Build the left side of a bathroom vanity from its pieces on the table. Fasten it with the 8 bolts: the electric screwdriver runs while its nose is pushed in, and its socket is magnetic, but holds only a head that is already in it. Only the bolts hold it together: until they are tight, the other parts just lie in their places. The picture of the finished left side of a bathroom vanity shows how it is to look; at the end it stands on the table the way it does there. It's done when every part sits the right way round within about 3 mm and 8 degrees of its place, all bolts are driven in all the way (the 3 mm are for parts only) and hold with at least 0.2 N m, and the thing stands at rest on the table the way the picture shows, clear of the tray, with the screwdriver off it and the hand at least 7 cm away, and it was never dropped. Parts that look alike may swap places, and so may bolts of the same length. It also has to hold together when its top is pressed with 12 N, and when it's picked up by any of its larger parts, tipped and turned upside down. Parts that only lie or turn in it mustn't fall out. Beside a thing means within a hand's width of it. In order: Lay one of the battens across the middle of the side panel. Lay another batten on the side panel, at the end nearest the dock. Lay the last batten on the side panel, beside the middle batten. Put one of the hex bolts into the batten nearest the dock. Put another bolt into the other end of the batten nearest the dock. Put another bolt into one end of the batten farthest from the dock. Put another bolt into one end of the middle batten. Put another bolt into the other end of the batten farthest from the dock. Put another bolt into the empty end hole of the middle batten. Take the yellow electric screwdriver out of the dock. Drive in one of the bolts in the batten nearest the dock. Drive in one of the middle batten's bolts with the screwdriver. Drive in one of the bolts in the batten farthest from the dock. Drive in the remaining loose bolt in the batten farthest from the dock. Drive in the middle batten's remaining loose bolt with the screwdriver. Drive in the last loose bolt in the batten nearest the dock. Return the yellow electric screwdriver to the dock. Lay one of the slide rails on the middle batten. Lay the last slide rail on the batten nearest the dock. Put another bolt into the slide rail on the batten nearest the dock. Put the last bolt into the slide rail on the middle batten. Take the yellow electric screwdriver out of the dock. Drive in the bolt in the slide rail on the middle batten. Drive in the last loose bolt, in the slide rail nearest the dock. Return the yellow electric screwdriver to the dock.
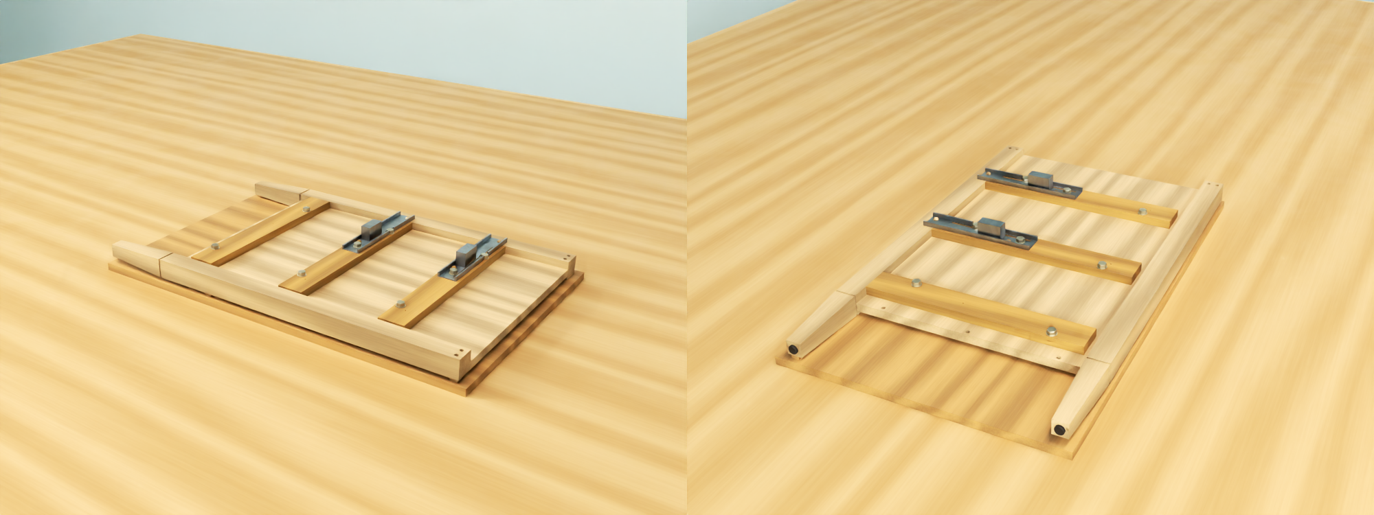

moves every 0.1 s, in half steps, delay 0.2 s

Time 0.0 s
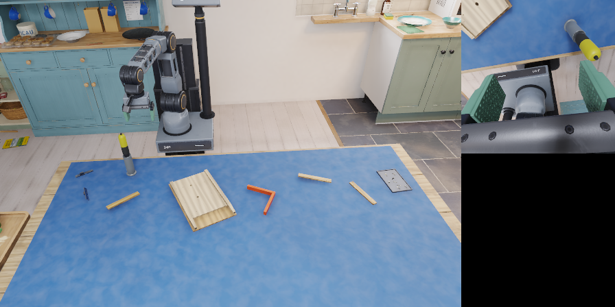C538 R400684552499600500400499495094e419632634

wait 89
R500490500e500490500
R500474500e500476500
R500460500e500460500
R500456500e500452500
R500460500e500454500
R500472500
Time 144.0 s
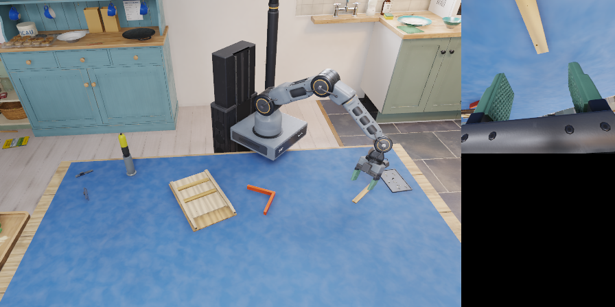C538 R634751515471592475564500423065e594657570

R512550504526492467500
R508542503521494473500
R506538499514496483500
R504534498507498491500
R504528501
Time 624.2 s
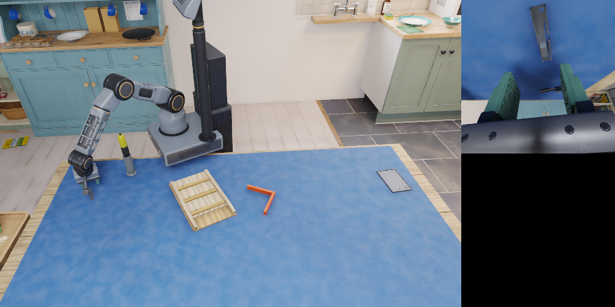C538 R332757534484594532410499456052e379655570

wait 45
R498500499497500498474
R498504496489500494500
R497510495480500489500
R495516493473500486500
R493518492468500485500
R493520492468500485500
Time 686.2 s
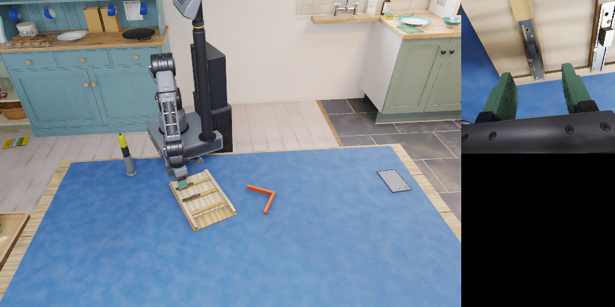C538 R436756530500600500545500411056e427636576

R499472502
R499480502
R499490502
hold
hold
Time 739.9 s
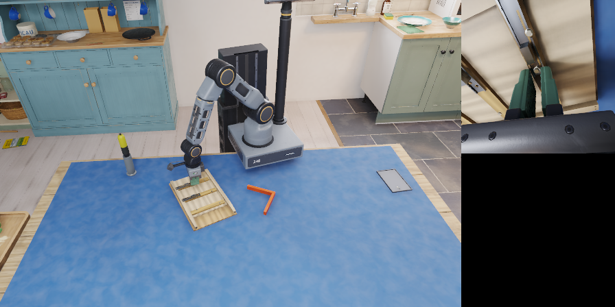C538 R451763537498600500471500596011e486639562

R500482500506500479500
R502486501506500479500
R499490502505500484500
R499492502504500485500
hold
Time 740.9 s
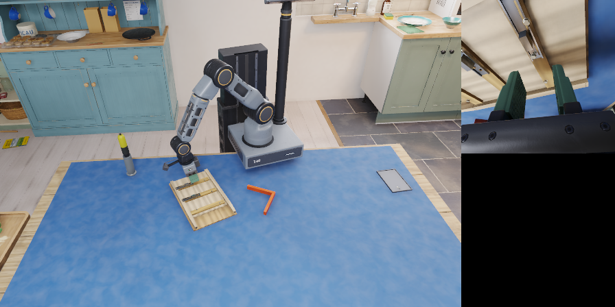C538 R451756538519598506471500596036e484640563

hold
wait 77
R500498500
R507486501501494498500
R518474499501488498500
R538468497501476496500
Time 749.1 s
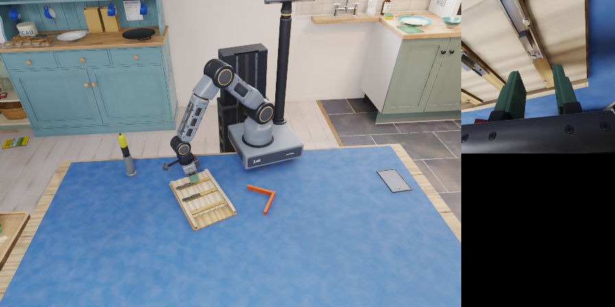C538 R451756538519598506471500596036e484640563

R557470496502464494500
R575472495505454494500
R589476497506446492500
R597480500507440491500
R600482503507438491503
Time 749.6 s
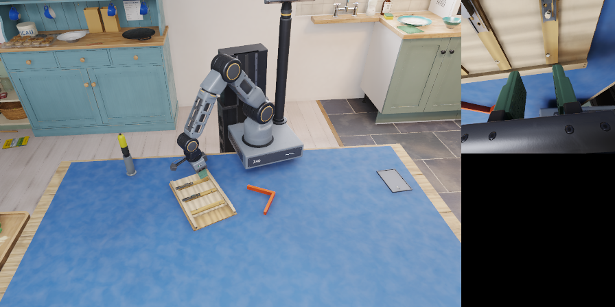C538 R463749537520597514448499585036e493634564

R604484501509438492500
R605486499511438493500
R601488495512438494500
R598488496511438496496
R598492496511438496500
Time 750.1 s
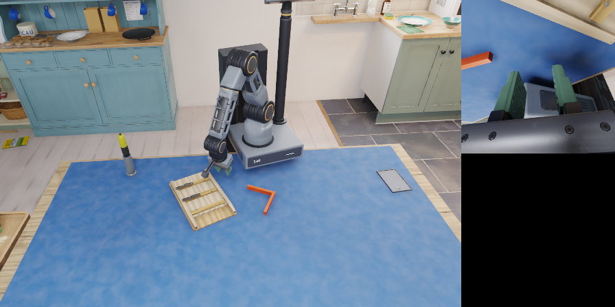C538 R489744536514594531410499544038e509629563

R599492497510438497500
R598492496511440499505
R596490494510440500500
R597494493512440501500
R599496491510440503500
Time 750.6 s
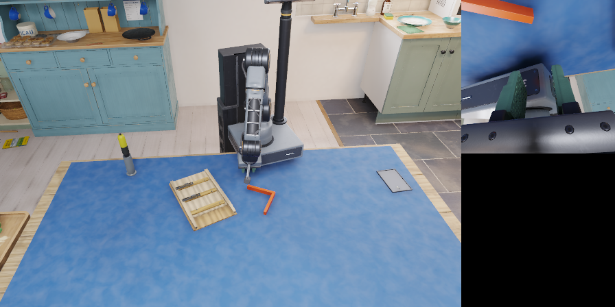C538 R513742535496590543400499494034e524627561

R599498494510440503500
R597498497509440505500
R597498500509438505500
R598498498508440506500
R598498498507440508500
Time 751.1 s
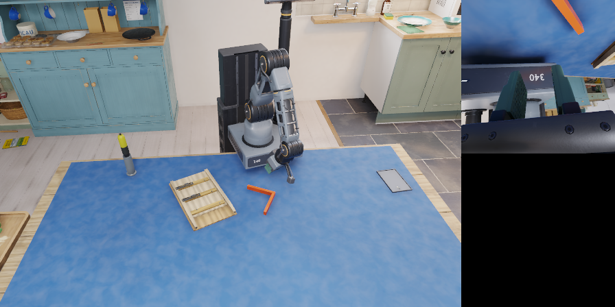C538 R541740533466585541422499437034e540629559

R598500498505440509500
R599500494505438509500
R599500491503438510500
R599500491503438510500
R597502493501436511500
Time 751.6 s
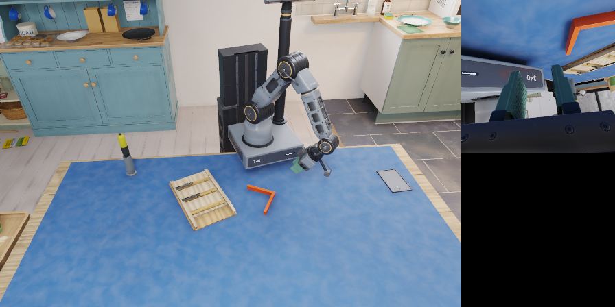C538 R567739532441579519468499405034e558634560

R600502493500436510500
R603504492497436510500
R602506494497436510500
R602510494495434509500
R602510494493432509500
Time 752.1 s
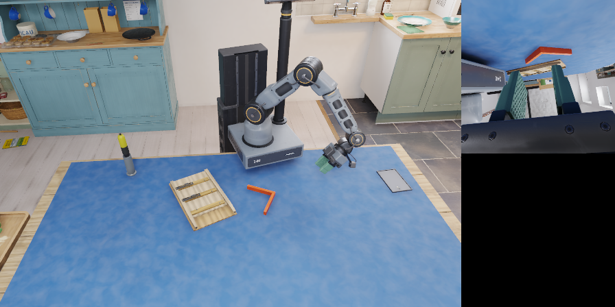C538 R593739530433572481526500404034e575642566

R601508495493432509500
R603508495491432508500
R606508495491430505500
R605508496489430504500
R606508497488430503500
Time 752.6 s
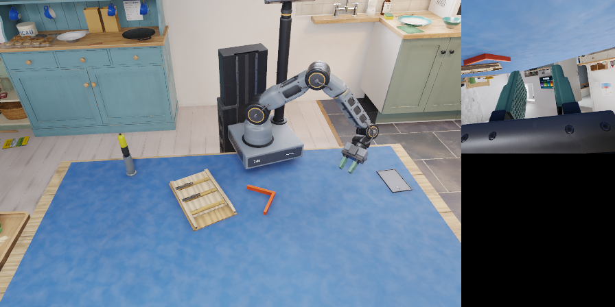C538 R621742528451564441577500436034e587651575

R612508497488428503500
R619510497489428501500
R618516496488428499500
R613522495488430496500
R603524495490434497500
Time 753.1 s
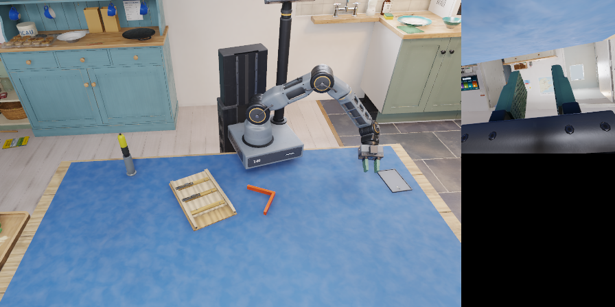C538 R651744528495555416600501495034e593658580

R593526495491440495500
R579530494492448494500
R565536492494456495500
R546538493498468496500
R529534492500478497500
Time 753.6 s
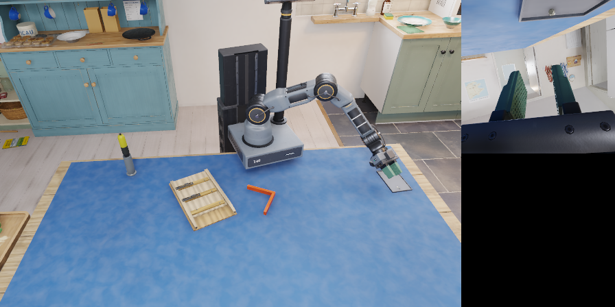C538 R677750527543546422587501549034e597667578

R515528494500488497500
R505522497
R500512500
hold
hold
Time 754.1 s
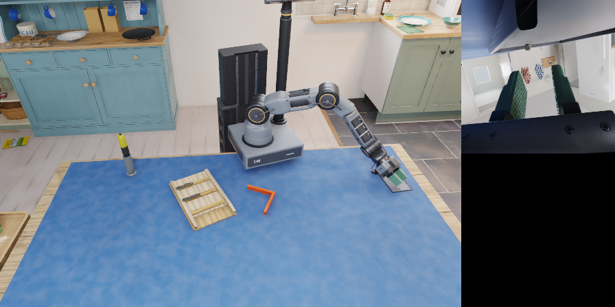C538 R685759526557544431577501564034e600675574

R498500499
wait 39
R500502500500500500481
R498506499
R497512498500498500500
R497516498
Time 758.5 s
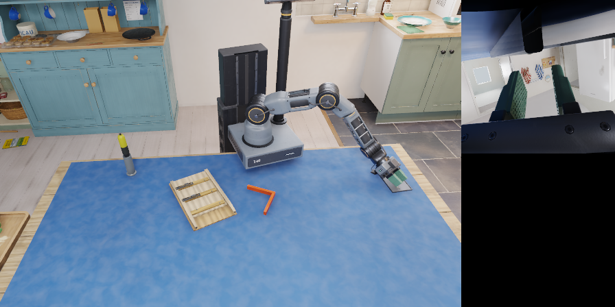C538 R685759526557544431577501564034e600675574

R497518498
R498514499
R498510499
R499508502
R499508502
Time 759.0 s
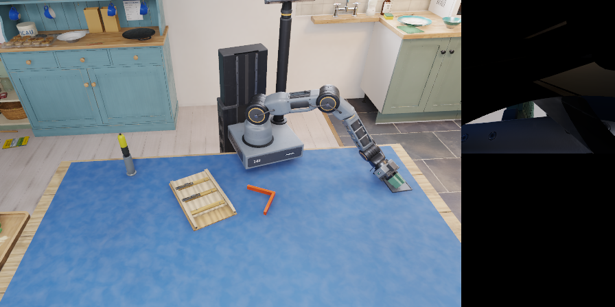C538 R684763526558544431576501565015e600677574

R502506501
R500504500
hold
R500504500
hold
hold
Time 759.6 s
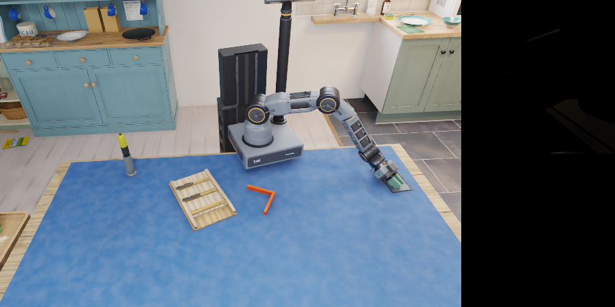C538 R684764526558544431576500564015e601679574

hold
R500502500
R500500500
R500498500500500500485
hold
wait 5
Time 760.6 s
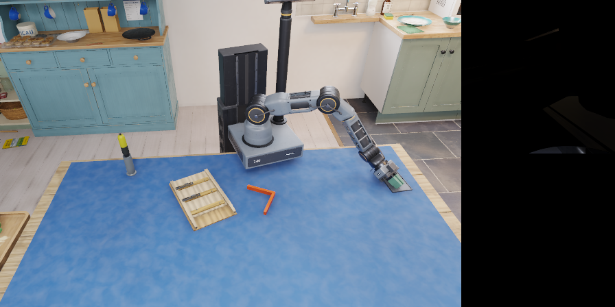C538 R684764526558544431576500565007e601679574

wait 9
R500494500
R500480503
R493466502502506501500
R474456500505518504500
R454452497506532505500
R431454491509546507500
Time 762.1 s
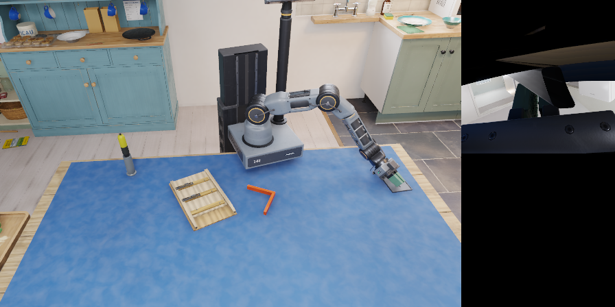C538 R684760526557544430577500563006e600675574

R411462491514560508500
R398468493516568505500
R392472501516570505500
R388474503518572504500
R388478500520572501500
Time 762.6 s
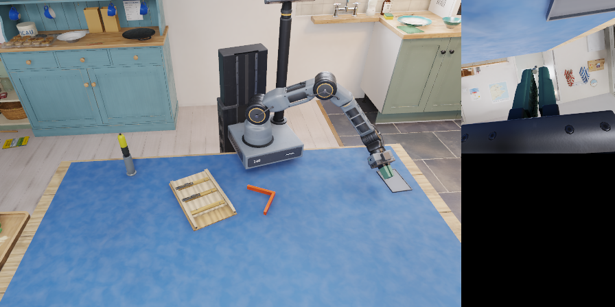C538 R665749525521553418597499525006e595663578

R391484493520572498500
R393488490518574496500
R395490488517574495500
R393490490516572492500
R391492493516572490500
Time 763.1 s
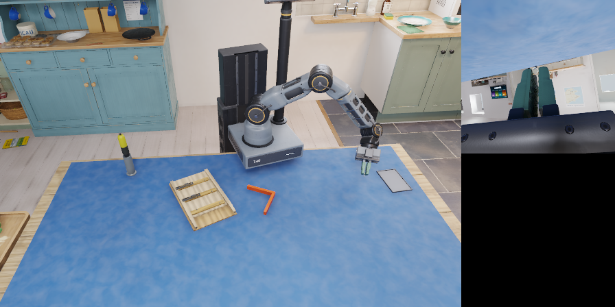C538 R639744524476566428595499468006e589654575

R394492495513572487500
R397492495511572486500
R397492495510572485500
R397492495507572485500
R397492495505570484500
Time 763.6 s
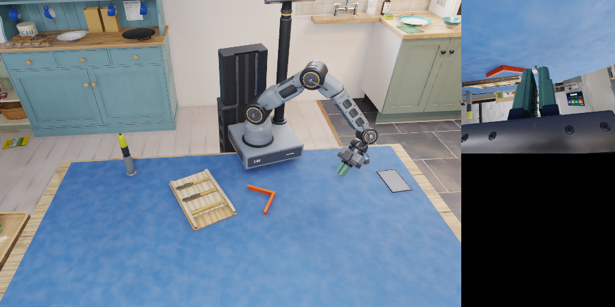C538 R608742522447578468551499414006e578646566

R397496495502568484500
R397500495501568483500
R395500494498568483500
R397498492497566485500
R398496493494566485500
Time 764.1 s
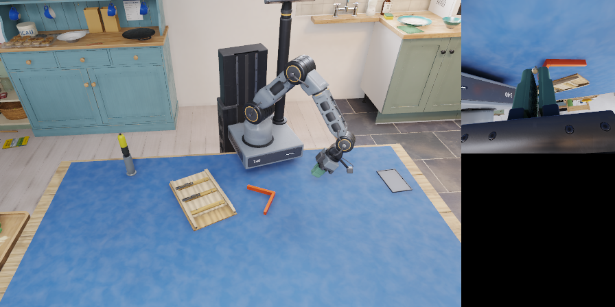C538 R581740522451587505489499401006e562637560

R401498493491566485500
R401500496490566487500
R402502499489564489500
R403500500487564490500
R402498502486566492500
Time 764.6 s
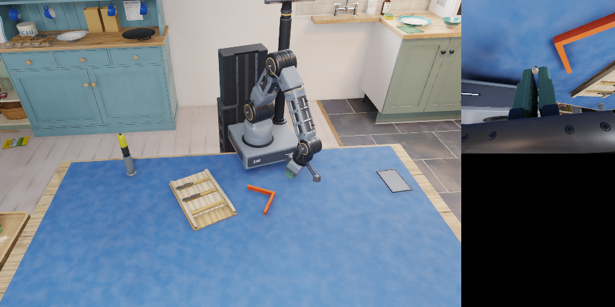C538 R557740521472593522439500421006e543630559

R399498499485566493500
R397500498485566496500
R394498495484566498500
R394500493483566502500
R397504492482568504500
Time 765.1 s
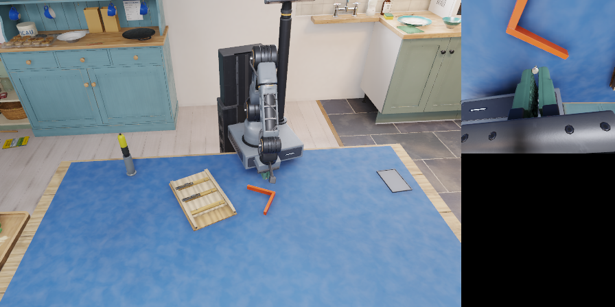C538 R527740521496598519403500477006e528626565

R398510491483568505500
R398510491482568506500
R398510491483568509500
R398514493486568512500
R398516496487568513500
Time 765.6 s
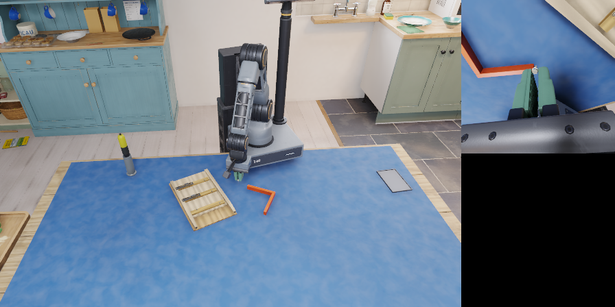C538 R500742520501600503408500538006e518625567

R404516496489564514500
R414514496490558513500
R424518496493552512500
R434520496496544512500
R450522496497534510500
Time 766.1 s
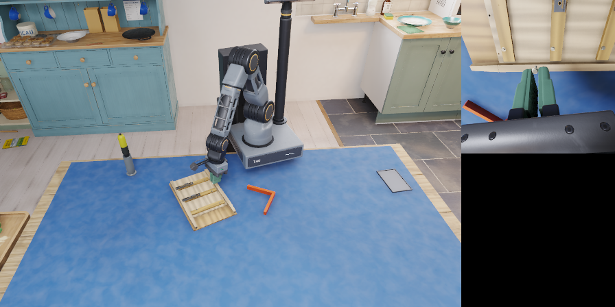C538 R475746520490599494446500584006e508628564

R464522497497522508500
R480522497499512504500
R491518498
hold
hold
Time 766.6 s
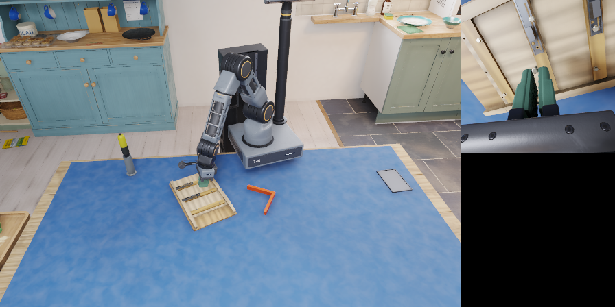C538 R463751519482598494470500596006e501633559

R500500500
R500500500500500500500
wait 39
R498504499
R494516498
R491528498
R490536500
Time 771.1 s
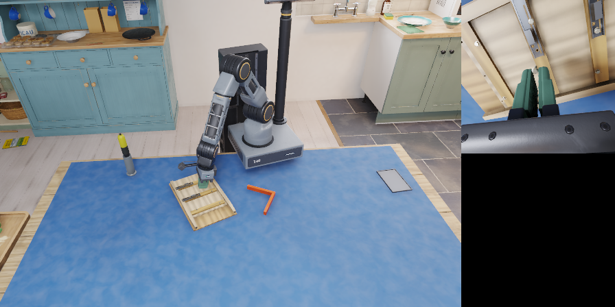C538 R462753519481598495471499596006e501633558

R492536501
R494528501
R497518500
hold
R500502500
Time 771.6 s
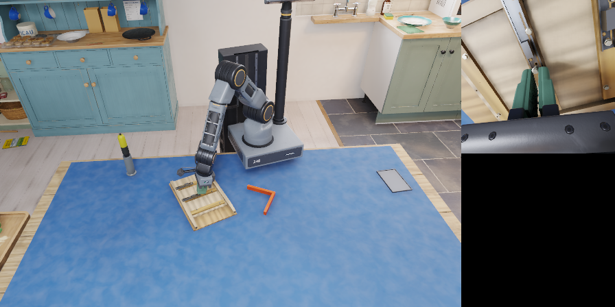C538 R460761519481598495471499596006e496638554

R500500500
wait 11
R500502500
R500504500
R500504500
R500504500
hold
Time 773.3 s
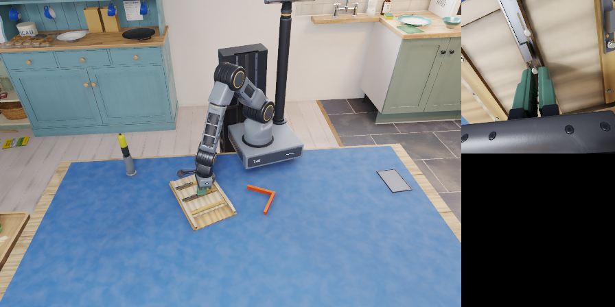C538 R460762519481598495471500596006e495639553

hold
hold
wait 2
R500500500501500496500
R500498500505500484500
R500498500510500472500
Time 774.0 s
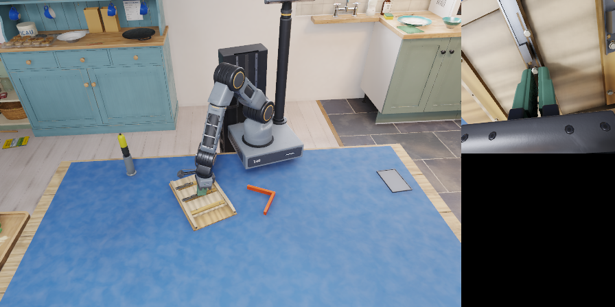C538 R460763519482598495471500596006e495640553

R500498500510500465500
R500500500510500465500
R498498499510500465500
R497498500509500469514
R498500499505500481504
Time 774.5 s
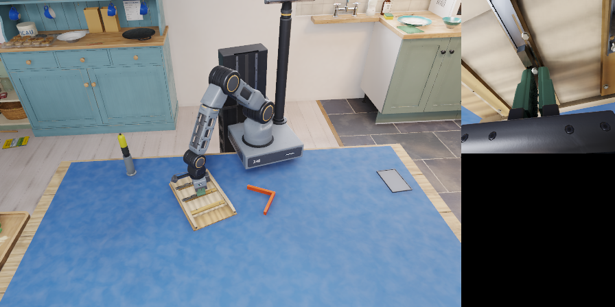C538 R460763519508600503471499596006e490643552

R500500500502500491500
R500498503506500487500
R499498502507500478500
R497498500508500473500
R499498502510500472500
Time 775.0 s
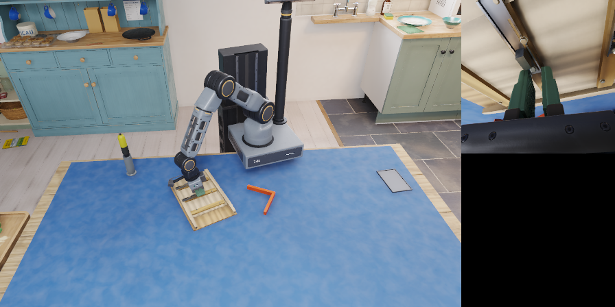C538 R460762519526596508471499596011e485647551

R500500500510500472500
R500500500508500473500
hold
R502502501
hold
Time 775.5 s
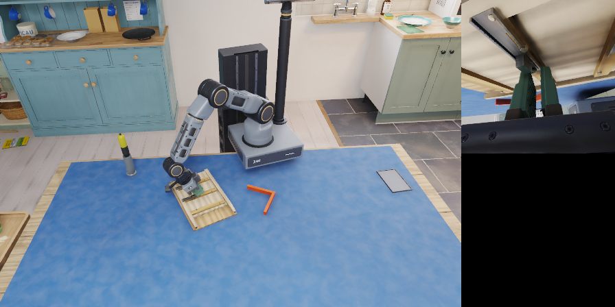C538 R459761519549586515471500596010e478655549

hold
hold
hold
hold
hold
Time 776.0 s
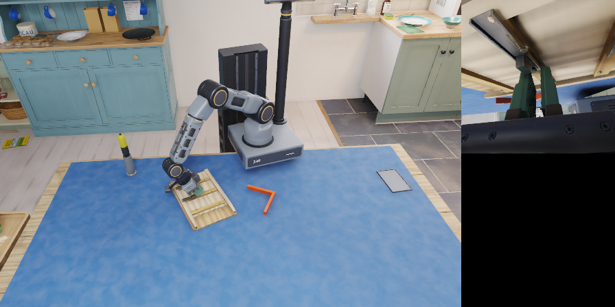C538 R459761519548586515471500596010e478656549

hold
hold
hold
hold
hold
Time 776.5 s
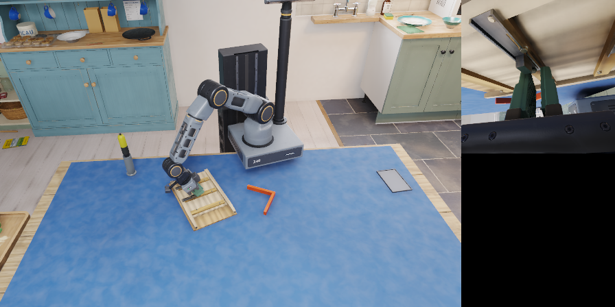C538 R459761519548586515471500596010e478656549

hold
hold
hold
hold
hold
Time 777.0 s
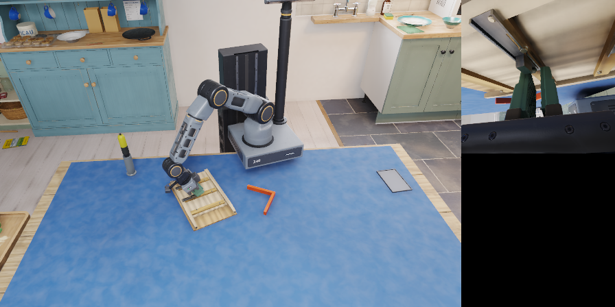C538 R459761519548586515471500596010e478656549

hold
hold
hold
hold
hold
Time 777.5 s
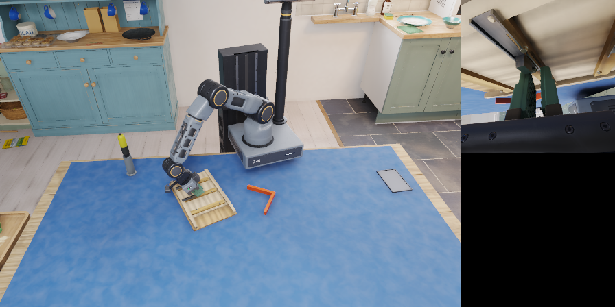C538 R459761519548586515471500596010e478656549

hold
hold
hold
hold
hold
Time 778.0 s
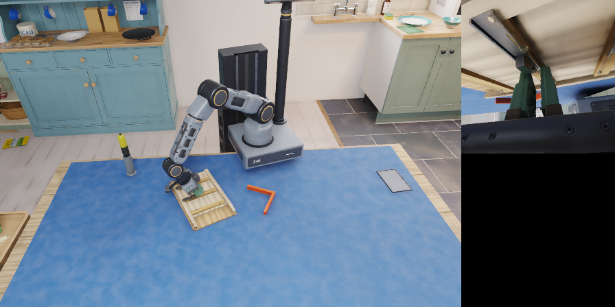C538 R459761519548586515471500596010e478656549

hold
hold
hold
hold
hold
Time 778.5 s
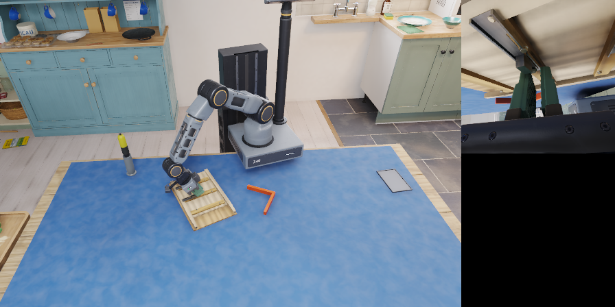C538 R459761519548586515471500596010e478656549

hold
hold
hold
hold
hold
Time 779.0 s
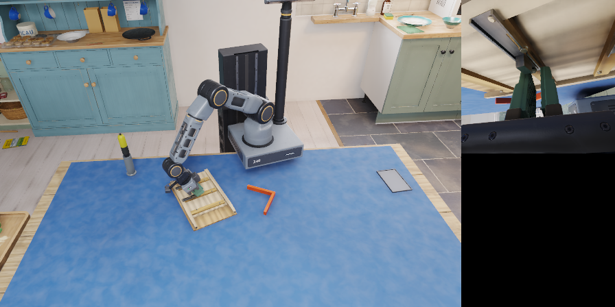C538 R459761519548586515471500596010e478656549

hold
hold
hold
hold
hold
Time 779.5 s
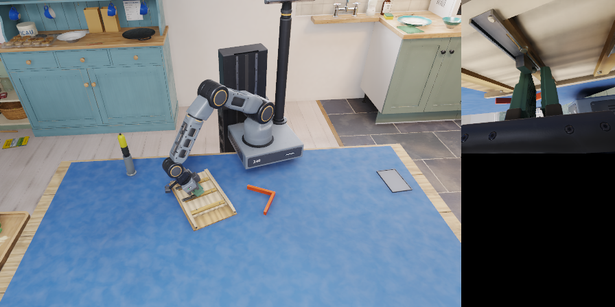C538 R459761519548586515471500596010e478656549

hold
hold
hold
hold
hold
